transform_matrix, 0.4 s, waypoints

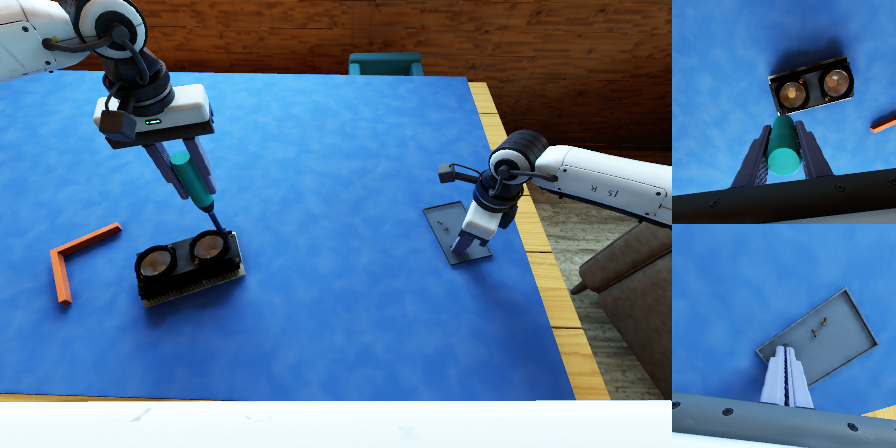R 478 -258 15, 1 1 -100, 87 -49 0, 2. L 494 230 190, 0 0 -100, -24 97 0, 33. Base. Head 0 56. Camera 140 0 603, 56 0 -83, 0 -100 0
right matrix: 0.491 0.871 0.007 0.478 0.871 -0.491 0.008 -0.258 0.011 0.002 -1.000 0.015; gripper: 0.002
left matrix: -0.970 -0.241 0.001 0.494 -0.241 0.970 -0.003 0.230 -0.001 -0.004 -1.000 0.190; gripper: 0.033
base: 0.000 0.000 0.000
head: -0.002 0.977

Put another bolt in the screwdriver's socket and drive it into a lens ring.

right matrix: 0.490 0.871 0.005 0.479 0.871 -0.490 0.007 -0.258 0.009 0.001 -1.000 0.014; gripper: 0.001
left matrix: -0.971 -0.240 -0.009 0.492 -0.240 0.971 0.000 0.231 0.008 0.002 -1.000 0.185; gripper: 0.000
